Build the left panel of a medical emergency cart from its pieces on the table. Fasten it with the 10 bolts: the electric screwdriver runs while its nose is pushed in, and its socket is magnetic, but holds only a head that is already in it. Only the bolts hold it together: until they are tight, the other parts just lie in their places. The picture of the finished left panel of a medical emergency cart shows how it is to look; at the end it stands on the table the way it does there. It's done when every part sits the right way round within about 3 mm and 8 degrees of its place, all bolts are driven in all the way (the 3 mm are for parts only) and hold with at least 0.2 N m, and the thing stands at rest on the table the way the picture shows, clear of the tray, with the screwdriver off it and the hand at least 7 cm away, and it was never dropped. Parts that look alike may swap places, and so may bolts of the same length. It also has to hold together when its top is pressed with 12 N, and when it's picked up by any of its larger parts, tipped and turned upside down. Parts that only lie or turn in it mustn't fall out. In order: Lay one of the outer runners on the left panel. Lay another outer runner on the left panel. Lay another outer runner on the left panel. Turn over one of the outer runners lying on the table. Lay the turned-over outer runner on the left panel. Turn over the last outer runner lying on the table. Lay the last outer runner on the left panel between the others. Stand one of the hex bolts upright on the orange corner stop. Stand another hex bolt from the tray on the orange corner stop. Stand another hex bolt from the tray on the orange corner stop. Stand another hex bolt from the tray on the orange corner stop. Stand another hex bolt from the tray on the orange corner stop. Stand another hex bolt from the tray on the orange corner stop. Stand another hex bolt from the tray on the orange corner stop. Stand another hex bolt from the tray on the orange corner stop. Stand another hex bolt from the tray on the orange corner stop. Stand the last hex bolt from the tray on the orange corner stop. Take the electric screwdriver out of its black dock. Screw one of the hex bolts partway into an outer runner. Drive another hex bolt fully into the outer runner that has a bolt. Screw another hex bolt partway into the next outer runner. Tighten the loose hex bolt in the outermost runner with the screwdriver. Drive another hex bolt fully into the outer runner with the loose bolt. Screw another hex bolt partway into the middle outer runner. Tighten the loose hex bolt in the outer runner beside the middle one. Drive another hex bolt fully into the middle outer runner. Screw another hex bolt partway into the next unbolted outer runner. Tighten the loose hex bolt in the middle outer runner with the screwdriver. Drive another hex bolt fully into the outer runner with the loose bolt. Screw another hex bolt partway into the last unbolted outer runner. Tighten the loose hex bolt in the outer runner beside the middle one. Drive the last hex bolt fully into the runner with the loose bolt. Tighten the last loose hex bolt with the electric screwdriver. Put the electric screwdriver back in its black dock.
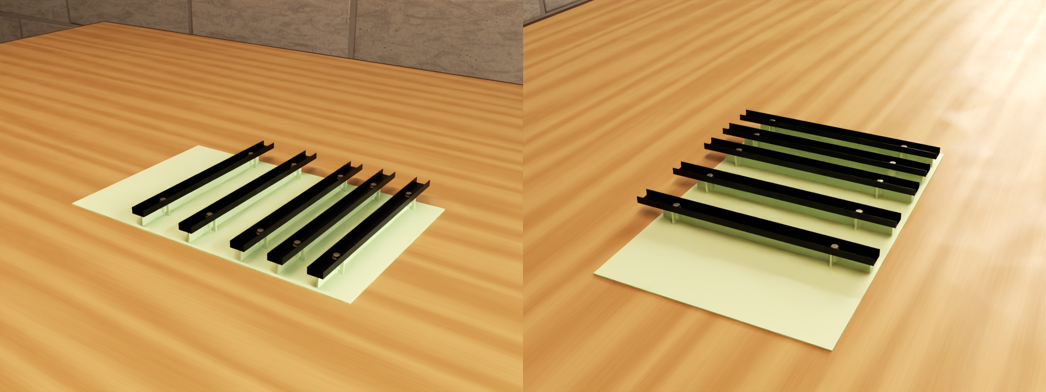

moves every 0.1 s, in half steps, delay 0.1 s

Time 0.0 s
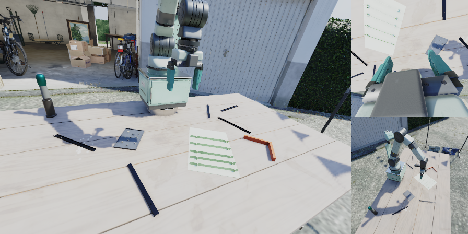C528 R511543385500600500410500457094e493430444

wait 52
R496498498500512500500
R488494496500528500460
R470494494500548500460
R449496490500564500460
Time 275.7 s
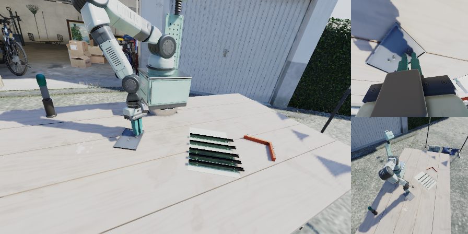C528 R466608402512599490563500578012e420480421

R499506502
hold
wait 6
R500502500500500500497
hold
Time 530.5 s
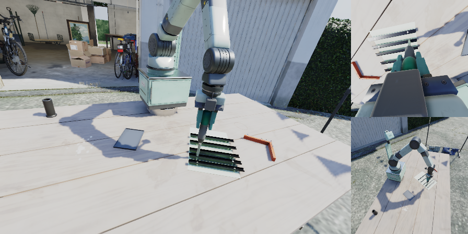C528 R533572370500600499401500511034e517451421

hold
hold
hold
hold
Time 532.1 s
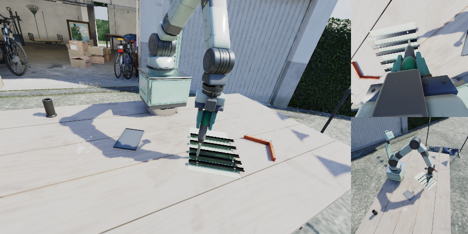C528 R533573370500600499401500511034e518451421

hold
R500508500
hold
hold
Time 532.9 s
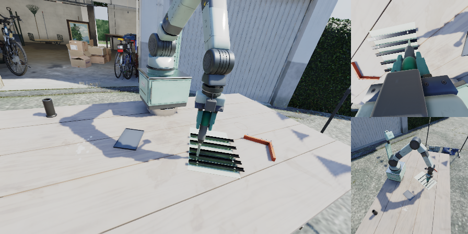C528 R533573370500600499401500511034e518452421

hold
hold
hold
hold
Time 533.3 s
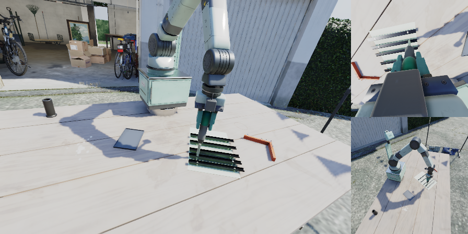C528 R533573370500600499401500511034e518452421

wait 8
R502504501
R506498501500500504500
R514494498502500510500
R521498497502500514500
R526500497502500519500
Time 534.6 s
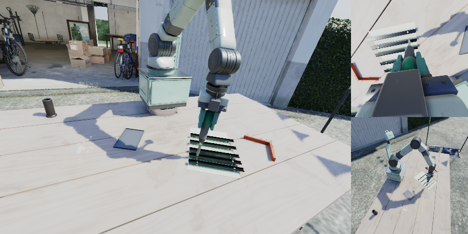C528 R535572370494600500401494511034e521452422

R531502496502500523500
R533504496502500523500
R533506496502500523500
R530508497502500523500
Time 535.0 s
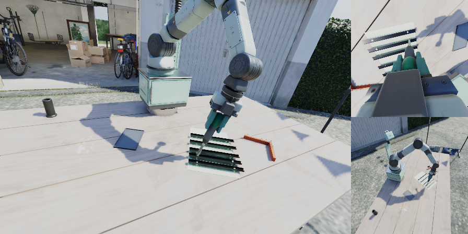C528 R542573369475597502404475511034e534460424

R526510497503500521500
R521510497503500517500
R517508497502500514500
R514506498501500512500
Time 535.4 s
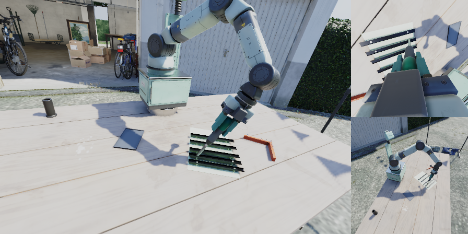C528 R548575369458591504410458510034e545472425

R508502497
R504498497
R503494499
R504492500
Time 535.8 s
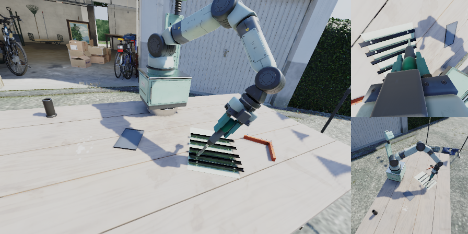C528 R549575368456590504411456510034e546474425

hold
hold
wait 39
R500494500
R504478502500498500500
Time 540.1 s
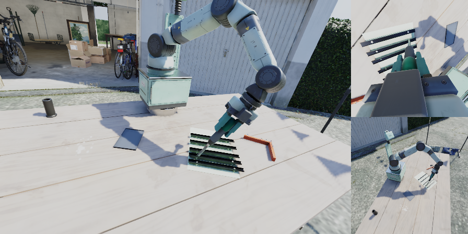C528 R549575369456590504411456510034e546473425

R509460504502494496500
R525446517504488488500
R540442531507482481500
R553454542508480479500
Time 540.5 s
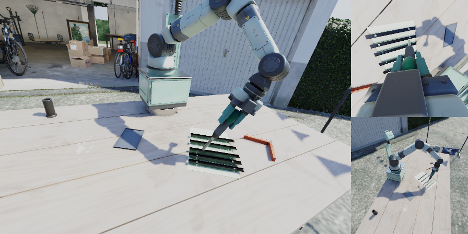C528 R555564372464593503407464501034e542464429

R559472547504482482500
R567480554504482484500
R569484555504484484500
R566490551503486486500
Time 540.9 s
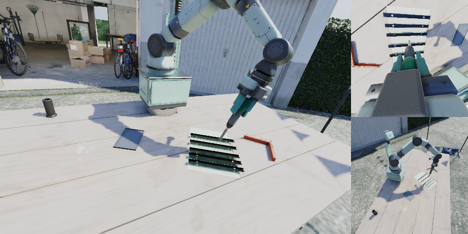C528 R567559382475597502404475488034e541458434

R567494549503486486500
R568496552502486487500
R571498555500486487500
R568500556501486485500
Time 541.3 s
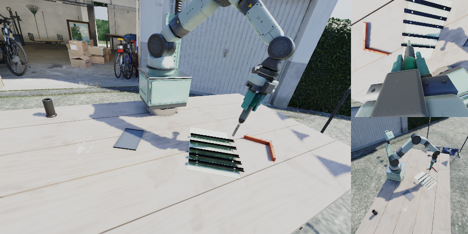C528 R582559393485599501404485478034e542456439

R562502555501484485500
R557504555500486487500
R554508554499486488500
R542512541501488489500
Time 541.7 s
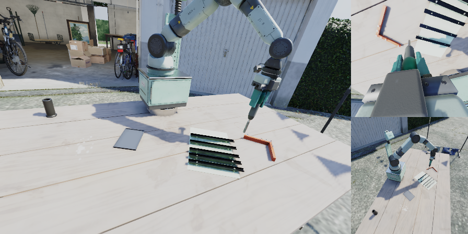C528 R597560407497600499406497465034e544455446

R527516527501492494500
R519518516500496496500
R512518508
R504516504
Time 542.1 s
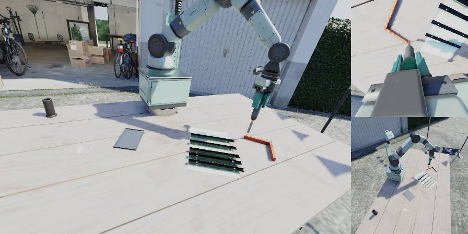C528 R602564411500600500408500462034e547457446

R501510503
R500506500
R500502500
R500500500
